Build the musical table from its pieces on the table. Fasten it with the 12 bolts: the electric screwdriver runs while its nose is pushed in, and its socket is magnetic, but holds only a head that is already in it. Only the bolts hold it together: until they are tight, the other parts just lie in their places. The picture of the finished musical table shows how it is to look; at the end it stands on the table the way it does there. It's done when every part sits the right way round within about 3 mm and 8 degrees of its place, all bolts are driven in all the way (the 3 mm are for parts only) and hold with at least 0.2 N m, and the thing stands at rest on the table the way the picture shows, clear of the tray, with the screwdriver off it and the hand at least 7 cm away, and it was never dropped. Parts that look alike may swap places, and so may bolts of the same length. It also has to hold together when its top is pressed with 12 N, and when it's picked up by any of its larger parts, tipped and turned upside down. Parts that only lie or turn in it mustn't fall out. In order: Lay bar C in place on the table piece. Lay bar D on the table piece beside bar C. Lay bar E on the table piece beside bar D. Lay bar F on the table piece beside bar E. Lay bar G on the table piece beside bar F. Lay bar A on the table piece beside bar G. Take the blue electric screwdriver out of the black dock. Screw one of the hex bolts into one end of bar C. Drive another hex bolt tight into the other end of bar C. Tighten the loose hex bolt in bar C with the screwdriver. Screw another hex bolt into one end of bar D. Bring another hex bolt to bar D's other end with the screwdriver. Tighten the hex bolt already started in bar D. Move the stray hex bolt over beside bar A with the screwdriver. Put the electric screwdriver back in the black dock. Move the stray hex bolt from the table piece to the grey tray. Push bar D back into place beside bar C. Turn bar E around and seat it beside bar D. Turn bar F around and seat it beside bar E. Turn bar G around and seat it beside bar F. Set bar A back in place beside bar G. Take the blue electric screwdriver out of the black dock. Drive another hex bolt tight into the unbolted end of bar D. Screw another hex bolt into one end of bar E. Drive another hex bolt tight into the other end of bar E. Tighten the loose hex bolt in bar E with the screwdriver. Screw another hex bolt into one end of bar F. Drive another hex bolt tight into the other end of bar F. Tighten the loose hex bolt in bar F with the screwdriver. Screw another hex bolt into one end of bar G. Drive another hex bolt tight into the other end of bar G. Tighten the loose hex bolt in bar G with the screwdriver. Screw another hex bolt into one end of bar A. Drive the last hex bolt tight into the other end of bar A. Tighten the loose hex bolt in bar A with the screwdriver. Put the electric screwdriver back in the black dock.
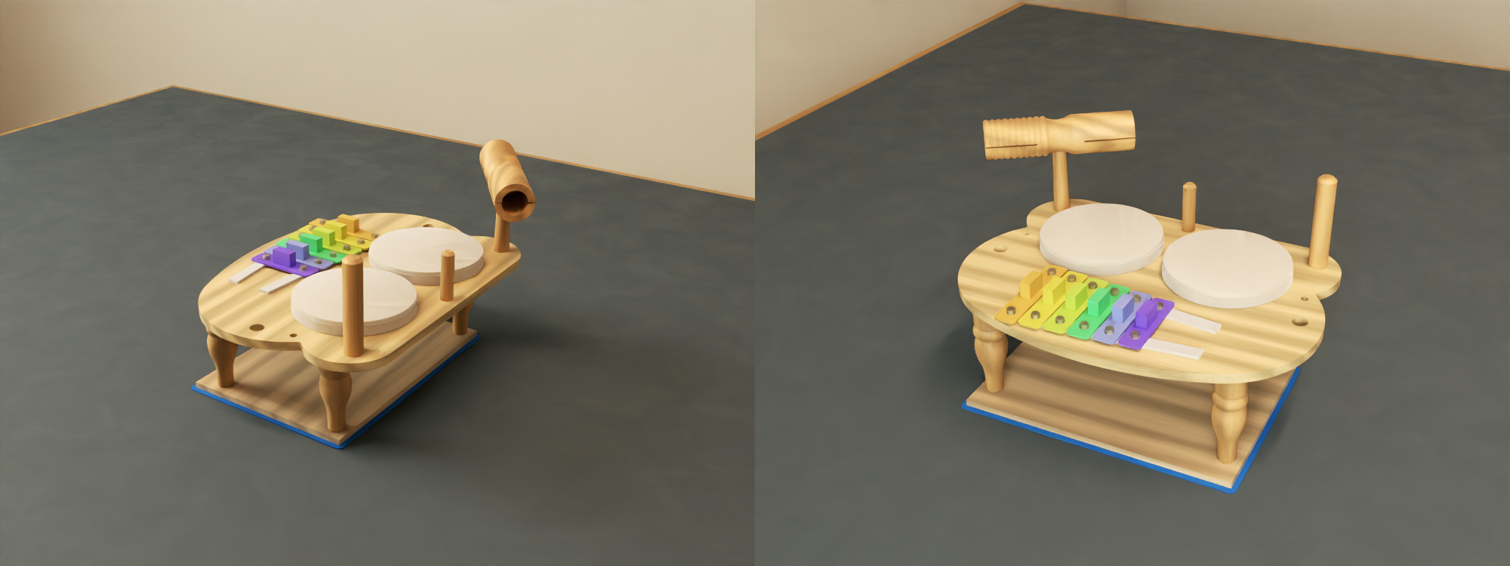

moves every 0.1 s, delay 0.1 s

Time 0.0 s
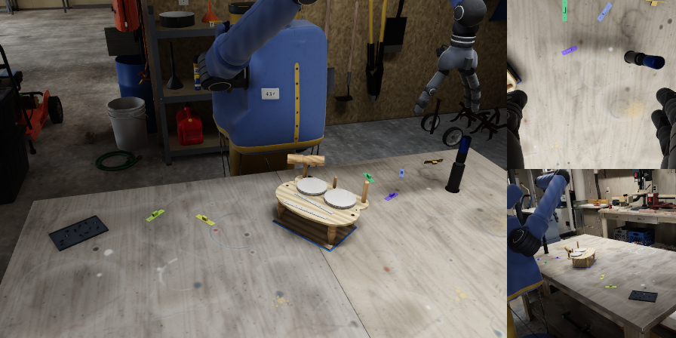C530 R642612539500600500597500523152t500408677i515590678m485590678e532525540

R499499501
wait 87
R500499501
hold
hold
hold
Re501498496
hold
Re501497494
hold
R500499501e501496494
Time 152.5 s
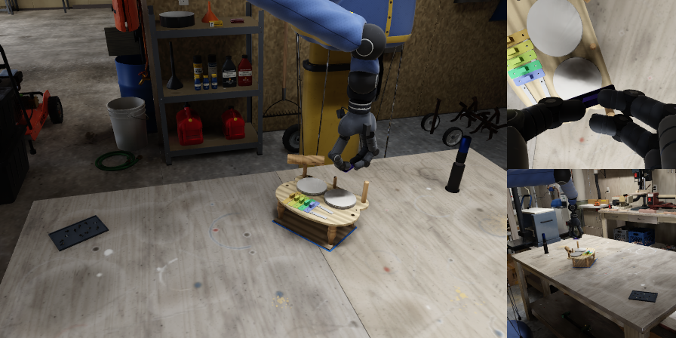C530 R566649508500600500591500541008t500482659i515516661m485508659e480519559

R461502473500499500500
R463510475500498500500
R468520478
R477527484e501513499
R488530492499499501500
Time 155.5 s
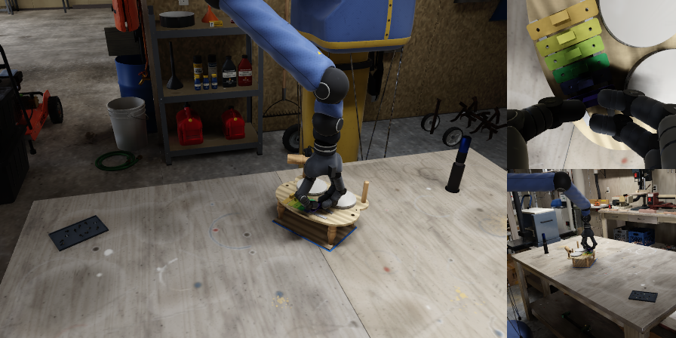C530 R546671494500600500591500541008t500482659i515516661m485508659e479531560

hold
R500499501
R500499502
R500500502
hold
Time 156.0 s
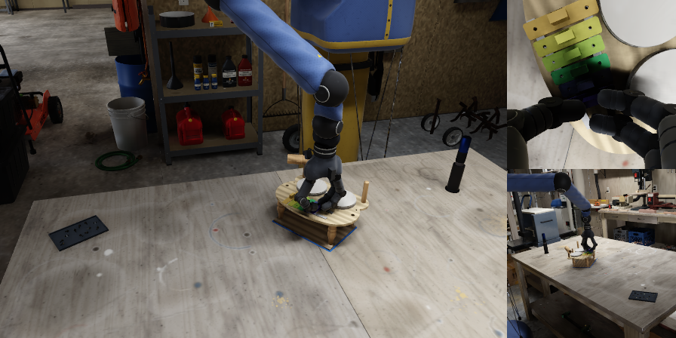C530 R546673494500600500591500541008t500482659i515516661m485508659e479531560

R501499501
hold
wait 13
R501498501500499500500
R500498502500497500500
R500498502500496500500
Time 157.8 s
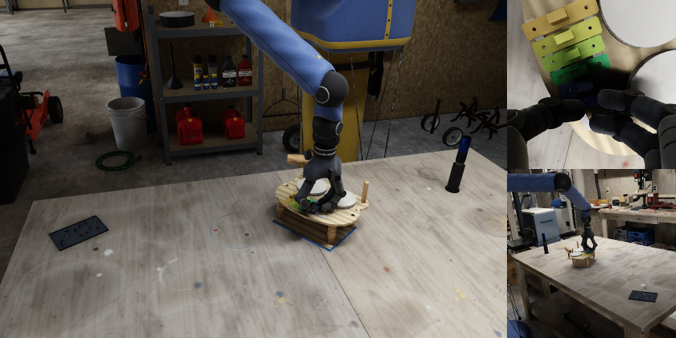C530 R546673494500600500591500542008t500482659i515516661m485508659e479532560

R499498502500496500500
R500499502500497500500
Rt500501499i500497498
Rt500501500i500499500
Rt500499500i500501500m500501500
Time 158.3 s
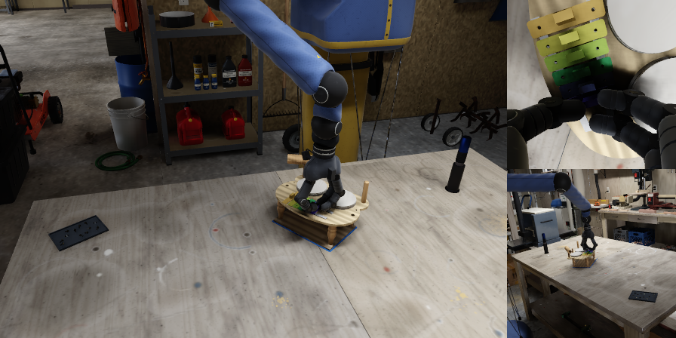C530 R546674495500600500588500547008t500482659i515516661m485508659e479531560

Rt500497500i500503500m500503500
Rt500494500i500506500m500509500
Rt500496500i500505500m500511501
hold
hold
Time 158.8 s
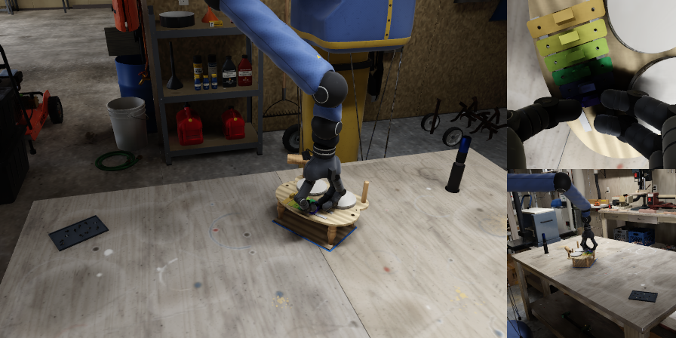C530 R546674495500600500588500547018t500477659i515520661m485516659e479531560

Rt500501500
hold
R500497501m500501500
R500494501
R500492501
R500490502
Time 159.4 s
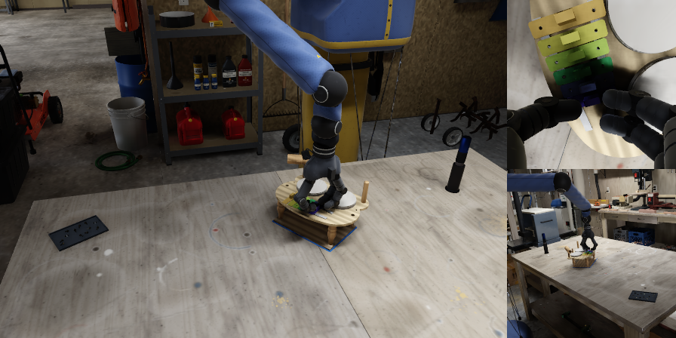C530 R546673495500600500588500547021t500478659i515521661m485521660e478531560

R501487501
R503485497500499500500
R504486494
hold
R502497500
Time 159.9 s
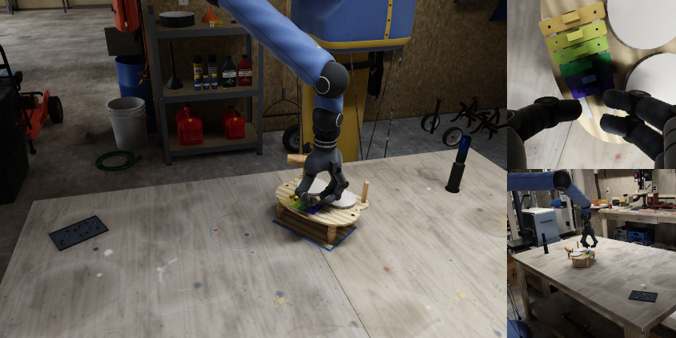C530 R546667493500600500588500547021t500478659i515521661m485521660e478528560

hold
hold
hold
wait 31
R501494501t500498499i500501499m500501500
R502484501e500492499
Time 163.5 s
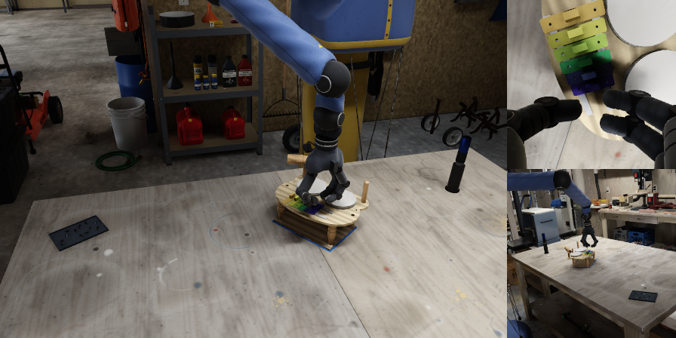C530 R546666493500600500588500547021t500478659i515521661m485521660e478528560

R503472501t500496500i500503500m500504500
R502462502m500503500
R504454502t500495500i500505500m500505500
R508454505e498480501
R516455510t500495500i500505500m500505500
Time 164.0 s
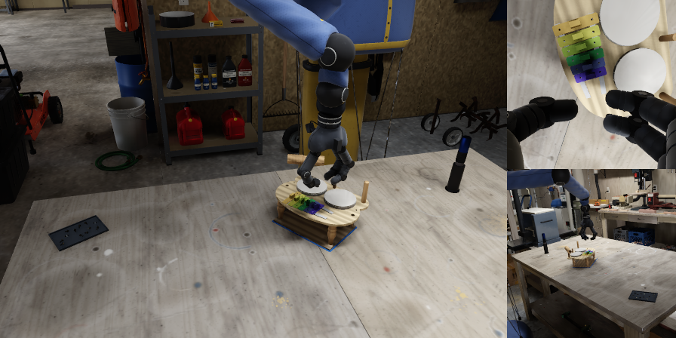C530 R548649493500600500588500548030t500473658i515525660m485525660e475521562

R527463515i500504500m500504500
R537473520t500495500i500505500m500505500
R545483521i500504500m500504500e521492487
R548492522t500497500i500504500m500504500e527489484
R547496524
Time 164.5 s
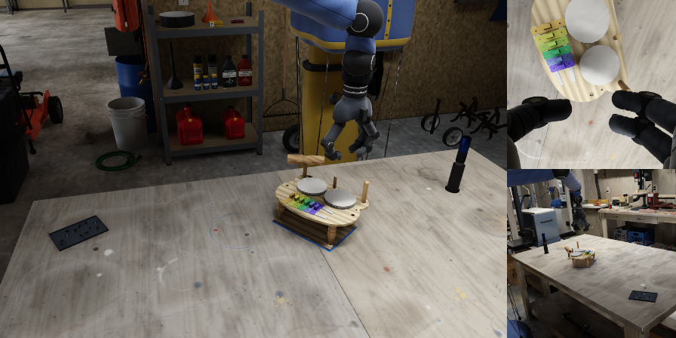C530 R566634502500600500588500547043t500466658i515532660m485532660e479512559

R545497524
R543499524e525502486
R544499523
R546500522e533496485
R548501523e539488485
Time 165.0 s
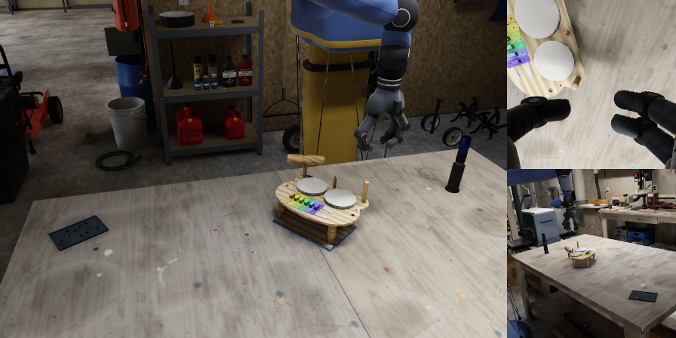C530 R590634514500600500588500547046t500466658i515534660m485534660e494510551

R547498523
R545498524e534499488
R544500524
R544501524
R545501525
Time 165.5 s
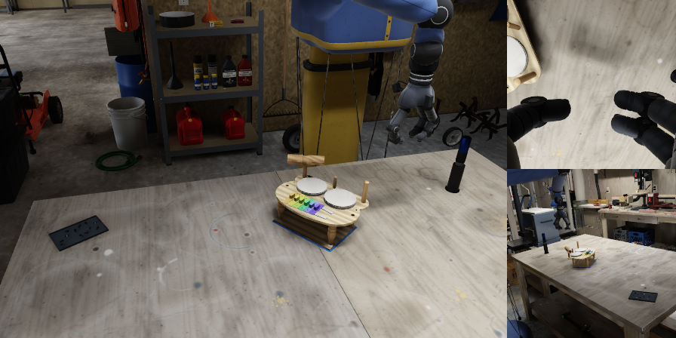C530 R615634526500600500588500547046t500466658i515534660m485534660e515507544

R546499525e540503490
R546498525
R545498526
R544499526e540505496
R545497524e547487498
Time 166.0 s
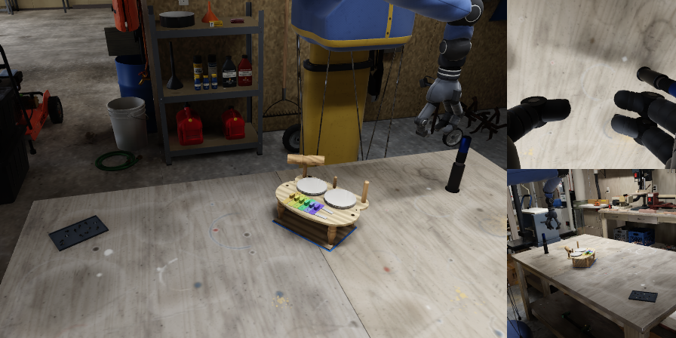C530 R640634540500600500588500547046t500466658i515534660m485534660e538509538

R546497523e550484500
R547496522
R543501522
R541500520e539505502
R536501517
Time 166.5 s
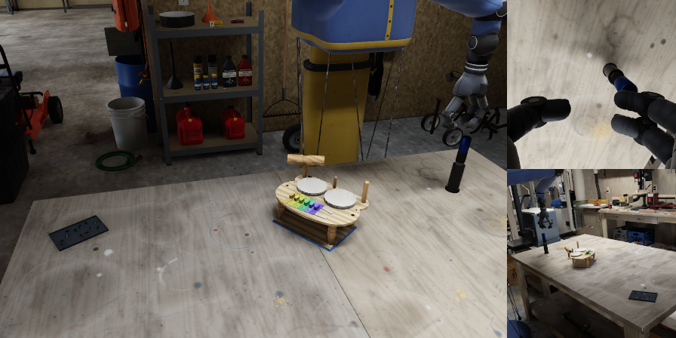C530 R667634552500600500588500547046t500466658i515534660m485534660e569506538

R529503515
R517508511
R509509507
hold
R501500502
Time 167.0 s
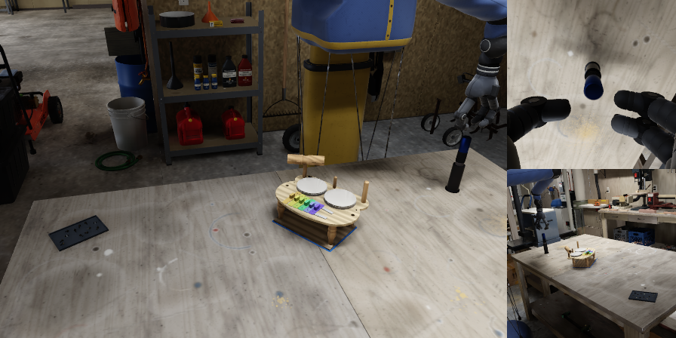C530 R675638557500600500588500547046t500466658i515534660m485534660e578509539

hold
hold
hold
hold
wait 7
R501504502
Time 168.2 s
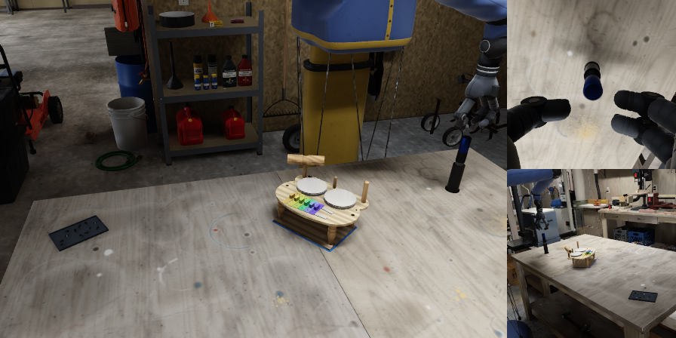C530 R675638557500600500588500547046t500466658i515534660m485534660e578509539

R501512504
R500525504
R499536504499501500500e505524500
R499543502
R499543501
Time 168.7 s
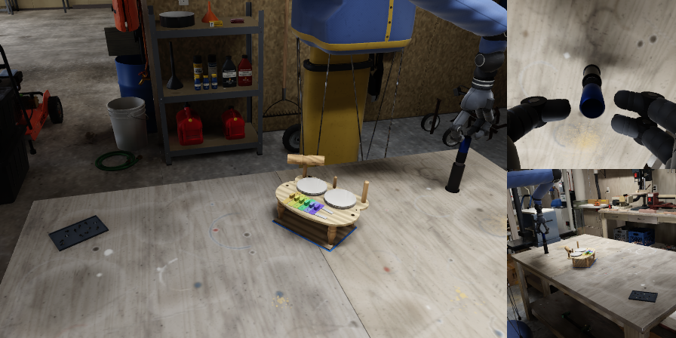C530 R675654558500600500588500547046t500466658i515534660m485534660e580520539

R500536501
R500530502e504521502
R500521501
R500515500
R500510501
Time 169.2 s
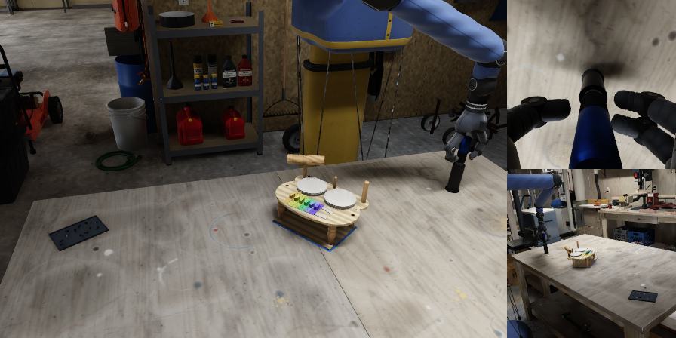C530 R675669558500600500588500547046t500466658i515534660m485534660e582530540

R501504501
R501501501
R501500501
Ri500497500m500497500
Rt500503500i500495500m500495500
Ri500495500m500495500
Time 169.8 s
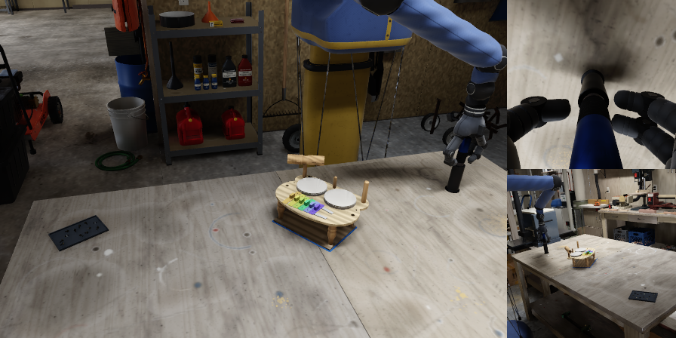C530 R675671558500600500588500547045t500466658i515533660m485533660e582532540

Rt500506500i500495500m500495500
Rt500505500i500495500m500495500
Ri500495500m500495500
Rt500503500i500495500m500495500
Rt500503500i500495500m500495500
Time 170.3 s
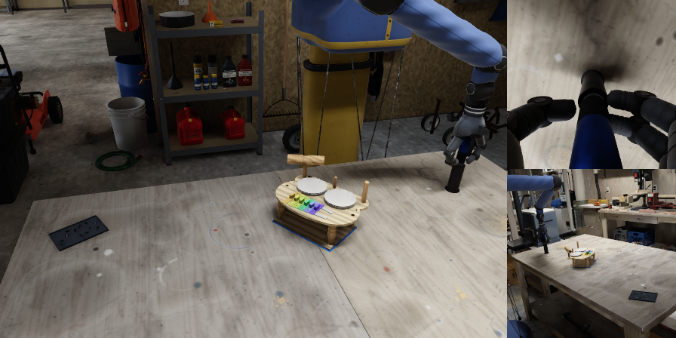C530 R675670558500600500588500547031t500472658i515525660m485526660e582531540

Rt500503500i500495500m500495500
Rt500503500i500499500m500495500
Rt500504500m500495500
Rt500501500i500501500m500499500
Rt500504498i500494498m500496498
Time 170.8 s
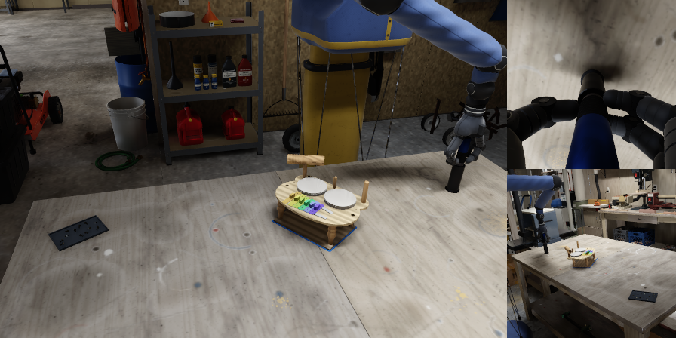C530 R675670558500600500588500547023t500476659i515522660m485520661e582531540

Rt500510494i500488495m500490495
Rt500517490i500483492m500485492
Rt500516491
Rt500517491i500484492m500484492
Rt500516492
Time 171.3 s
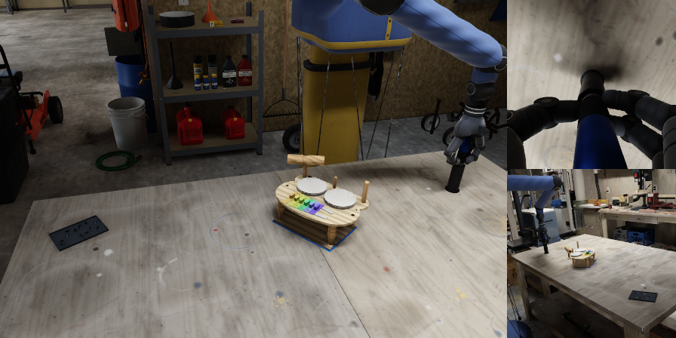C530 R675671558500600500588500547018t500479657i515520660m485518660e583532540

hold
Ri500483492
R500497501
R501490500
R501480500
R502468501e498479499
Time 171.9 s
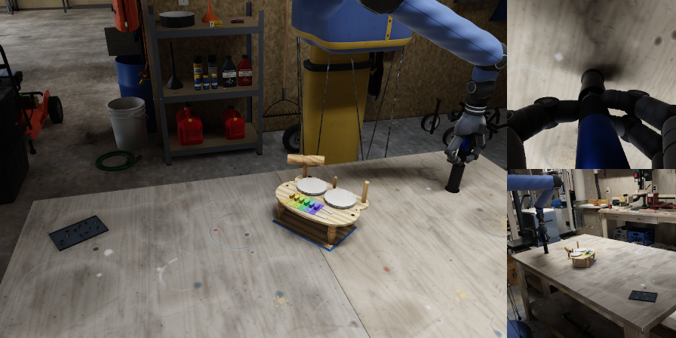C530 R675668557500600500588500547018t500479657i515520660m485518660e582531540

R502461502
R502456502
R501454503t500515492e495472499
R501449502
R501450501
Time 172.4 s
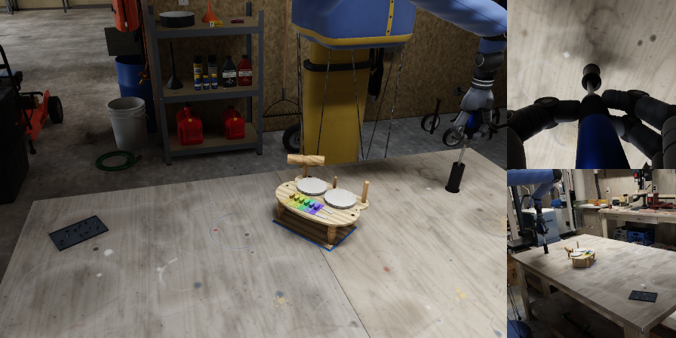C530 R675645558501600499588500547018t500479657i515520660m485518660e579517539

R501451502e494469503
R502450501m500484491
R501457501e499459507
R501462500t500515493e501455509
R500472501
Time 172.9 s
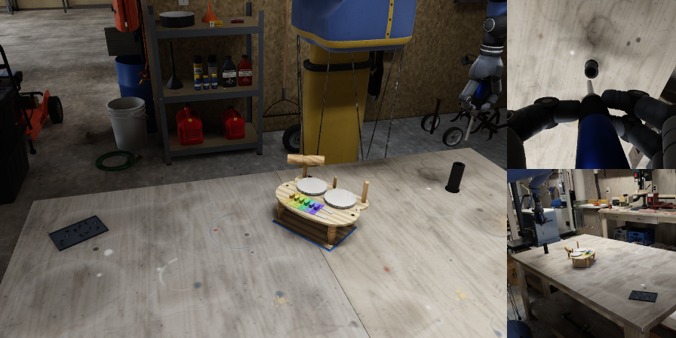C530 R675622558501600499588500547018t500479657i515520660m485518660e577497541

R501479501i500483491
R501489501
hold
hold
hold
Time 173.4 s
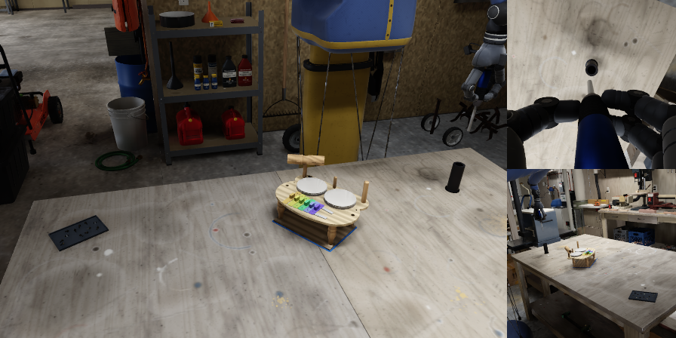C530 R675615558500600500588500547018t500478657i515520660m485518660e576489542

hold
hold
R500498501 B500496499
B501490496
B502483493
B503476491
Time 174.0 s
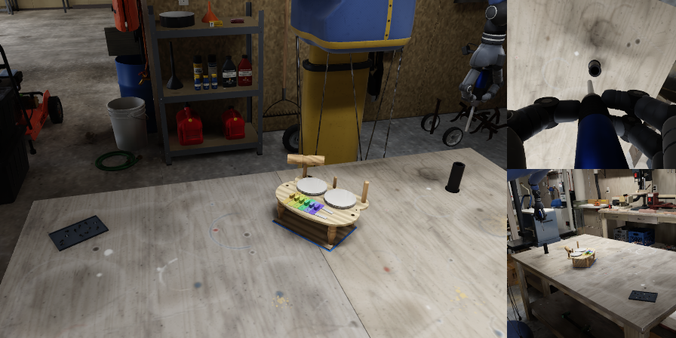C530 R672615556500600499589500546018t500478657i515520660m485518660e573489542

B503469489
B504463486
B505457483
B505453482
B505449481
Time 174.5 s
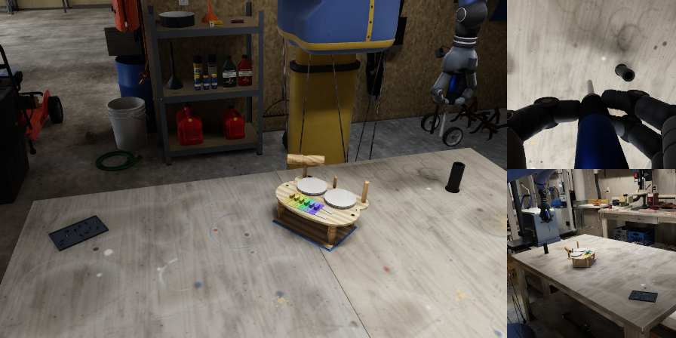C530 R645615547500600500591500541018t500478657i515520660m485518660e548489538

B505446479
B505444478
B505442478
Rm500484490 B506442478
B506443478
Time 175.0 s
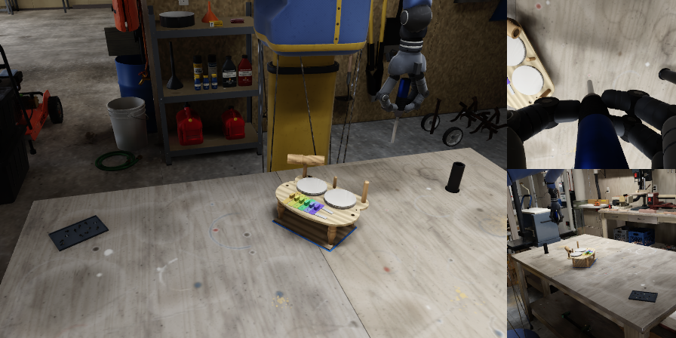C530 R598615534500600500594500533018t500478657i515520660m485518660e497489534

B505444479
B505446480
B505449481
B505453482
B504459484
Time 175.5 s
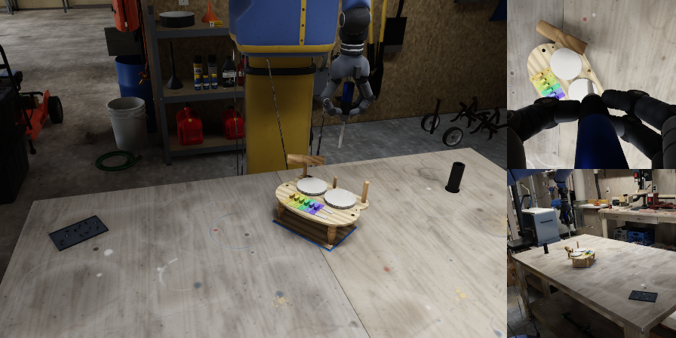C530 R561615528500600500596500527018t500478657i515520660m485518660e465489534

B503465486
Rt500515493 B503471489
Ri500483490 B503477491
Rt500515494 B502485494
B501492497
